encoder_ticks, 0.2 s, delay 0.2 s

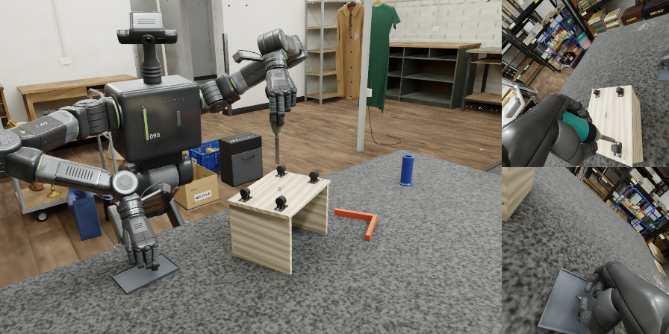R joints 96 57 -115 121 -144 62 -91, 470 -232 15, 0 0 -100, 100 -9 0, 2, tips 17 35 106, 18 60 108, 6 44 74, -10 40 66, -21 39 59. L joints 137 47 -107 103 102 -65 26, 503 161 339, 1 4 -100, -87 50 1, 27, tips 15 -21 124, 24 -63 125, 6 -63 125, -11 -43 56, -22 -42 51. Torso joints 221. Base. Camera 1324 -484 600, -78 52 -35, 57 82 -4
3138,2698,741,3426,405,2754,1014,2,17,35,106,18,60,108,6,44,74,-10,40,66,-21,39,59,3611,2581,826,3219,3212,1312,2342,27,15,-21,124,24,-63,125,6,-63,125,-11,-43,56,-22,-42,51,221,0,0,2048

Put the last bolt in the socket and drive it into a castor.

3110,2680,739,3413,377,2751,1037,2,17,35,106,18,59,108,6,44,74,-10,40,65,-21,39,59,3613,2581,826,3218,3213,1311,2342,13,14,-46,117,22,-51,121,6,-53,121,-10,-43,56,-22,-41,51,221,0,0,2048
